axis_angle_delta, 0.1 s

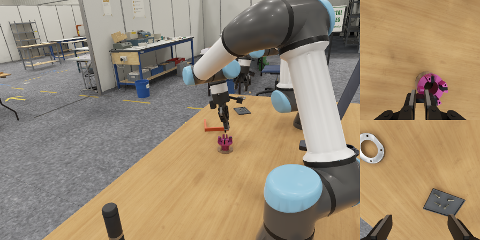R 485 -615 120, 8 17 -98, -84 55 3, 85. L 388 -59 115, -23 12 -97, -17 97 16, 14. Camera 34 938 586, 48 -79 -38, -87 -49 -8

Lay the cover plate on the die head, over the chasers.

right position: 1.4 -4.8 -1.5; rotation: -0.91 0.36 -0.18 5.4
left position: 0.0 0.0 0.0; gripper: 0.8
